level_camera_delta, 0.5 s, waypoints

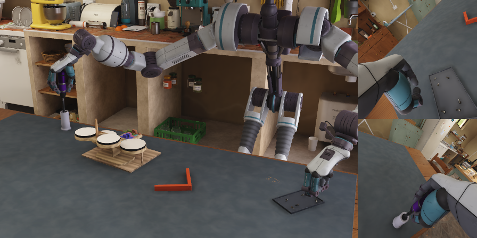R -538 586 1863, -2 100 -1, -94 -2 -34, 25, tips 22 35 153, 34 80 154, 9 82 154. L 443 716 1159, 0 100 0, 78 0 63, 0, tips 24 -44 134, 27 -72 136, 9 -54 93. Base. Camera 1547, 0 37 93, 100 0 0

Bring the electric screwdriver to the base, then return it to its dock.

R563463462500477499485t503525492i498490497m499489496 L501500500500500500501t500500500m500500500 B501500500
